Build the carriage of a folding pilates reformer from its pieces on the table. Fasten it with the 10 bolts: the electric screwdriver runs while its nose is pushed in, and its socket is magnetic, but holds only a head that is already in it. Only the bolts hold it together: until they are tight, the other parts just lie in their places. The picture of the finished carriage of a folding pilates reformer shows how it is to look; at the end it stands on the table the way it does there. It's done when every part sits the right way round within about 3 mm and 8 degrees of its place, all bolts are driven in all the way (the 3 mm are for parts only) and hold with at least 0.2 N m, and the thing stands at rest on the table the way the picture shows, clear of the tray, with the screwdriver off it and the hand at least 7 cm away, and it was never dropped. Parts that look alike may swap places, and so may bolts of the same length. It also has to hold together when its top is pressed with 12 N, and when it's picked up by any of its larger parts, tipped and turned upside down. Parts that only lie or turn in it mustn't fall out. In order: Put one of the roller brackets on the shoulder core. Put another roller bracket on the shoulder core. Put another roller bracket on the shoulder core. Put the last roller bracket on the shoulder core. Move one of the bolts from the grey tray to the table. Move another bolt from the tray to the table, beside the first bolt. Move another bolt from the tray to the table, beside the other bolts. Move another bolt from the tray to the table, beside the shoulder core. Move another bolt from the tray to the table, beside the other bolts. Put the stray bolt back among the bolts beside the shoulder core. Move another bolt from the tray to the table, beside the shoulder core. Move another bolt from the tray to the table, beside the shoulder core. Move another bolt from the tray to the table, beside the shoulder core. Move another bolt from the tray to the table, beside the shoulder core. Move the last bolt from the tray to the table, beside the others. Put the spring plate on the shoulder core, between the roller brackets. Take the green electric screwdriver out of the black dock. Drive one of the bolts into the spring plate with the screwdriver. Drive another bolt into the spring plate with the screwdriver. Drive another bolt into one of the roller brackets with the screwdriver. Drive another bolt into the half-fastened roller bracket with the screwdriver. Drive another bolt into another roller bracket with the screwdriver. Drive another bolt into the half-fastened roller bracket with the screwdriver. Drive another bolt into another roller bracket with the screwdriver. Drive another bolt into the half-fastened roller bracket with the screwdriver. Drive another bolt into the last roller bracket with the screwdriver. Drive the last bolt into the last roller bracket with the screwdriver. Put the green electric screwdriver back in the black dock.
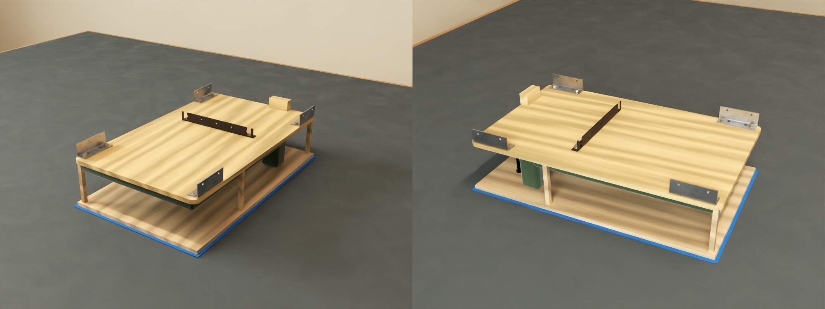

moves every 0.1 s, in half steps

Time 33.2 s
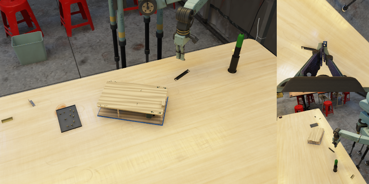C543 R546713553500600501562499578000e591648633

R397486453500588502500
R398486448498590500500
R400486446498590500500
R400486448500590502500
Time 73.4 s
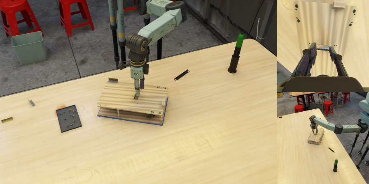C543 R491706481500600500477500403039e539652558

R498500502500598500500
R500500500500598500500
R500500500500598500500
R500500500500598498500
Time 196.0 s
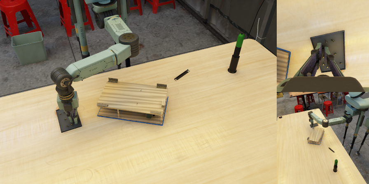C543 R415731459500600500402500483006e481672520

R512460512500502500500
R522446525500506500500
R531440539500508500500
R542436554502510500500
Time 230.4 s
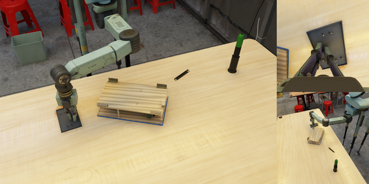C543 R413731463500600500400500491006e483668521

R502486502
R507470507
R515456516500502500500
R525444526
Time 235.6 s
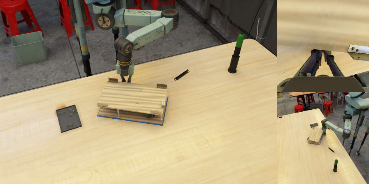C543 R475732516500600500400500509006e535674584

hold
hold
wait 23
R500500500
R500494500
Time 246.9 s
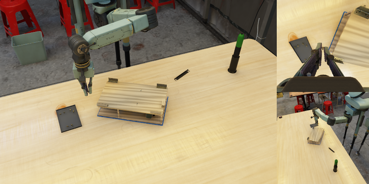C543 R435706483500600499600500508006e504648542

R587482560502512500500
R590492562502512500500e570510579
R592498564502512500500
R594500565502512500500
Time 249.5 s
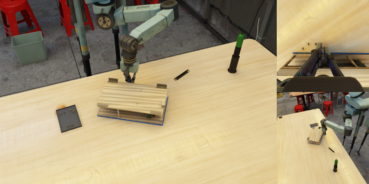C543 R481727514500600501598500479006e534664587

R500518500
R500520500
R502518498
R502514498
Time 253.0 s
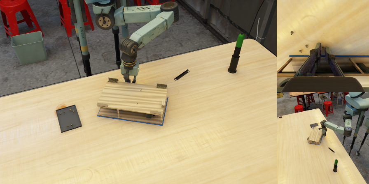C543 R481731514500600500598500479011e534666587

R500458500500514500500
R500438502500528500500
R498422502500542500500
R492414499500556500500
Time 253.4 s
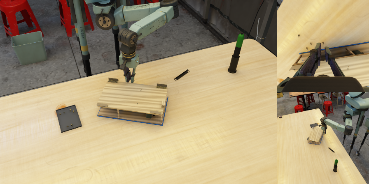C543 R481717514500600500590500457011e534661588

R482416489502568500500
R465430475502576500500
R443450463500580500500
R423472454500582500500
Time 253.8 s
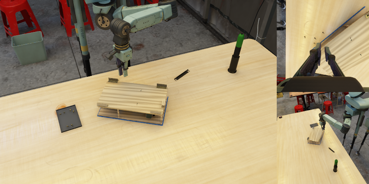C543 R472704509500600500555500417011e531657579

R410496448500578500500
R401508442500578500500
R400508438500578500500
R400504436500580500500
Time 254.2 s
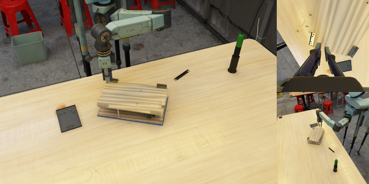C543 R452704497500600501501501400011e521659557

R398506438500580500500e429496406
R401512440498578500500e427488419
R405518441498578500500
R409526440498580502500
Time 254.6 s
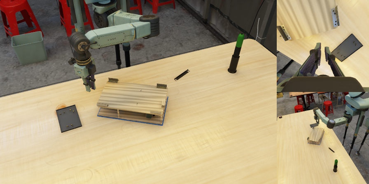C543 R432707485501600501448501415011e506658538

R413540440498580502500
R414550437498580500500
R417550441498576500500
R420546447498574500500
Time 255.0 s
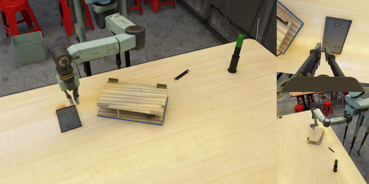C543 R414716472500600501410501456011e489664525

R429540453498566500500
R443532461498554502500
R458526471498540502500
R474518480498524500500
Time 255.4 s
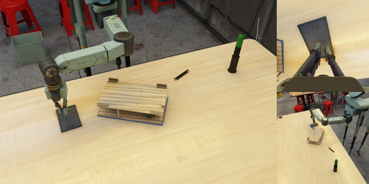C543 R403723465500600501400500491011e476669518

R490508491498510500500
hold
hold
hold
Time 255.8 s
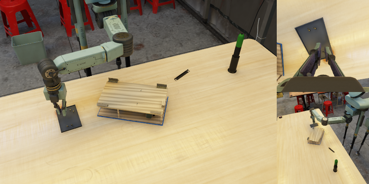C543 R402723465500600500400500493011e474669518

hold
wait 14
R498502502500498500500
R497506509500496500500
R497510517500494500500
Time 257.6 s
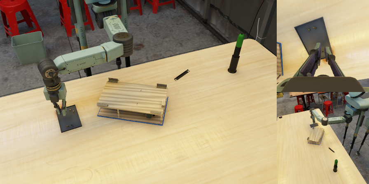C543 R402724466500600500400500492011e475670518

R498512525500492500500
R499518529500490500500
R499522529500490500500
R498524525500492500500
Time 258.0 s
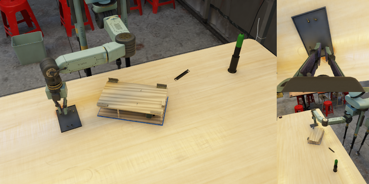C543 R401727471500600500401500485011e478671519

R497520519500494500500
R498516511
R499510504
R500506500
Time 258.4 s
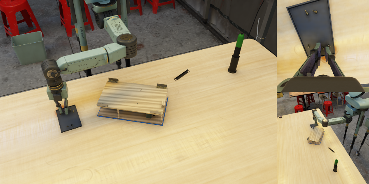C543 R401731474500600500402500483011e479673519

R502504500
hold
R502502500500500500494
R502502500500500500494
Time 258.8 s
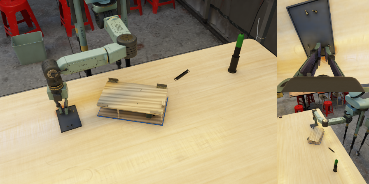C543 R401731474500600500402500483010e479673519

R502502500500500500495
R500496500
hold
R500502500
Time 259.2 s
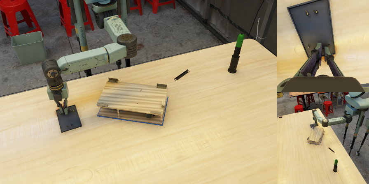C543 R401730474500600500402500483006e479672519

hold
hold
hold
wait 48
R500496500
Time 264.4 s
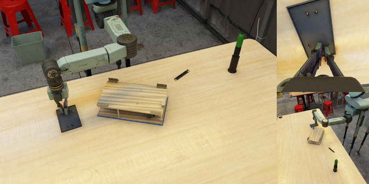C543 R401731474500600500402500483006e479673519

R500490500
R504478501500494500500
R511466506500486500500
R527454514500472500500
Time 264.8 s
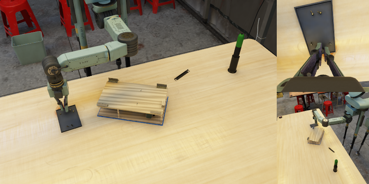C543 R403726474500600500403500476006e480671520

R544446523500460500500
R566444527500448500500
R578448531502440500500
R585454536502436500500
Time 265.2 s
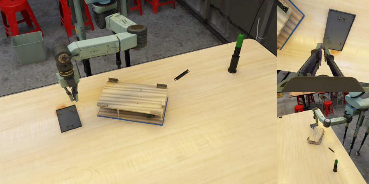C543 R414716479500600499416500446006e491664526

R588456542502436500500
R591458545500436500500
R593464547502434500500
R593472547502434500500
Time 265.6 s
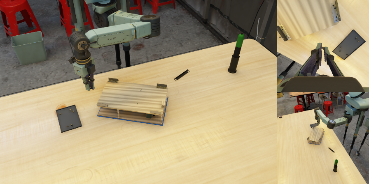C543 R435707490500600499454499411006e507658539

R599476546502434500500
R601486548502436500500
R604496549502434500500e564498593
R599502548502434500500
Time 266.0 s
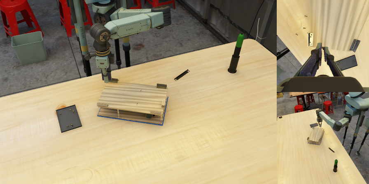C543 R456704500500600500498500400006e521656557

R599504548502434500500
R600502550502434500500
R599502548500436500500
R591508545500436500500
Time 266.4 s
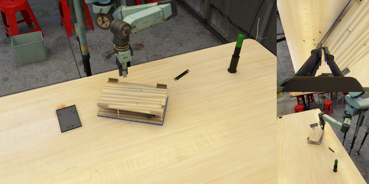C543 R476705509500600499544500410006e530655578

R577518538502436500500
R558540531502434500500
R540562520502436498500
R520574513502442498500
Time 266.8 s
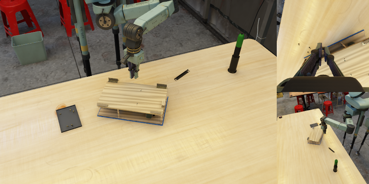C543 R487714515500600500580500439006e533657592

R505572505500452500500
R498560500500464500500
R500542500500476500500
R500522500500488500500
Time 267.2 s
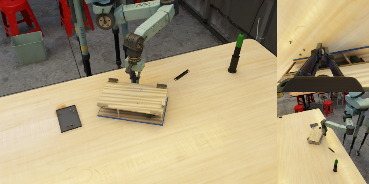C543 R487726515500600501592500460006e534660592

hold
hold
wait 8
R500500500500498500500
hold
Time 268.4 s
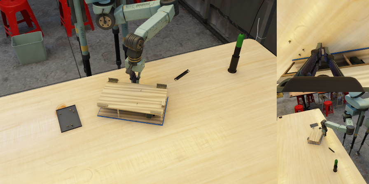C543 R487726515500600501592500461006e534660592

hold
R500506498
R502510498
R502514498
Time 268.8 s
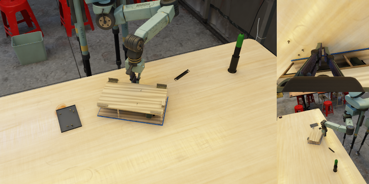C543 R487727515500600501592500461006e534661592

R502518498
R500520498
R500518498
R500512500
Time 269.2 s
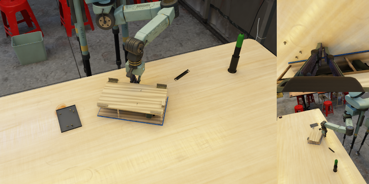C543 R487731515500600501592501461006e534662592

hold
hold
R502500500498500498505
hold
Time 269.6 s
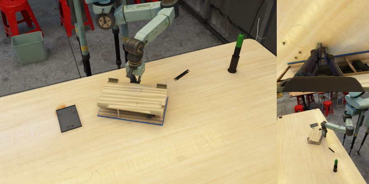C543 R488731515500600500592500461011e534663592

R500500500500500500500
hold
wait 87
R500498500
R500492500
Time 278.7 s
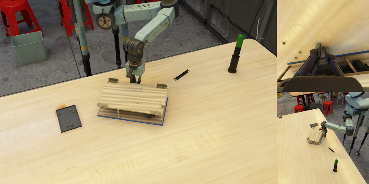C543 R488731515500600500592500461011e534663592

R500480500500502500500
R500464498500504500500
R500446498500508500500
R499424496500512500500
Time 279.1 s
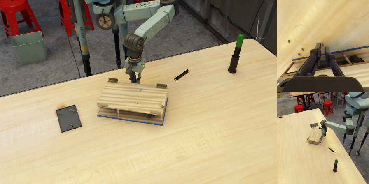C543 R488724515500600500591500458011e534659592

R496414501500516500500
R485418509500522500500
R475442520502524500500
R461478535502524500500
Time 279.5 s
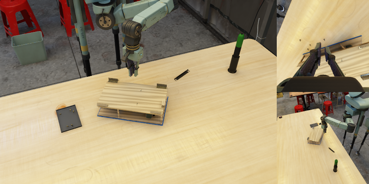C543 R485708516500600500584500446011e532653593

R449512549500524500500
R439542557500524502500
R437556557500522502500e508530501
R442558550502520500500
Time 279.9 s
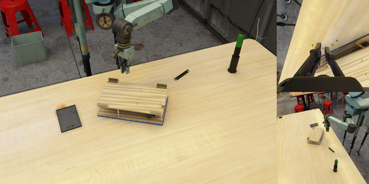C543 R473714527500600500574500433011e533655595

R452548541502516500500
R467534530500512502500
R481522517
hold
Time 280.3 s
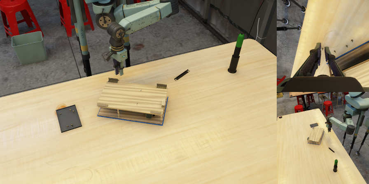C543 R466722534500600500567500426011e534659593

R498502502500502500500
hold
hold
hold
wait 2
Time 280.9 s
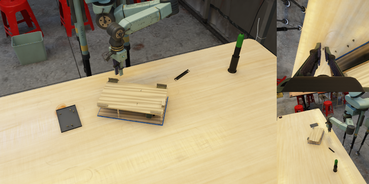C543 R466723534500600500567500426011e534659593

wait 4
R498504498
R495508497500502500500
R490514491500506500500
R485520486500510500500
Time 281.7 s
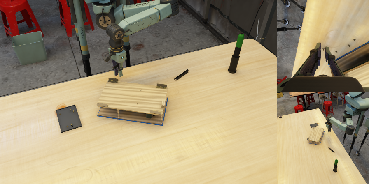C543 R465724533500600500566500424011e534659591

R483526485500512500500
R484530487500512500500
R486528490500508500500
R493520493500504500500
